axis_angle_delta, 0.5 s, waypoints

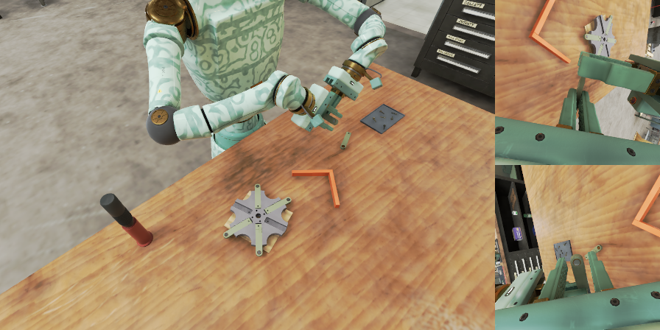R 510 -10 193, 35 66 -66, 1 -71 -70, 32. L 464 8 184, 0 -71 -71, -34 -66 67, 6. Base. Camera 807 -522 712, -51 34 -79, 63 77 -7

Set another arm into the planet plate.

right position: 0.0 0.0 0.0; rotation: 0.36 -0.93 0.01 0.2; gripper: 0.0
left position: 0.0 0.0 0.0; gripper: 4.0
